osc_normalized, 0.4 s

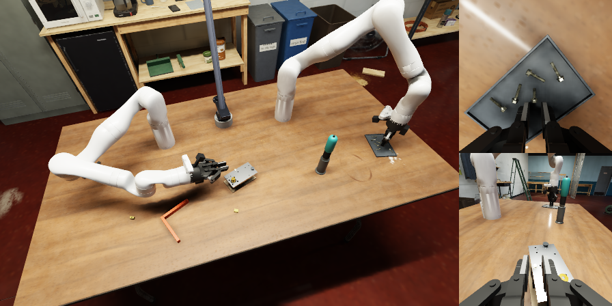R 389 -100 117, -15 97 -22, 99 16 3, 17. L 409 708 29, 0 0 -100, -56 83 0, 15. Camera 1001 -186 923, -64 13 -76, 26 96 -5

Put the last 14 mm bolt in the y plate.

[0.000, 0.000, 0.000, 0.000, 0.000, 0.000, 0.60, -0.035, -0.034, -0.006, 0.000, 0.000, 0.000, 0.64]
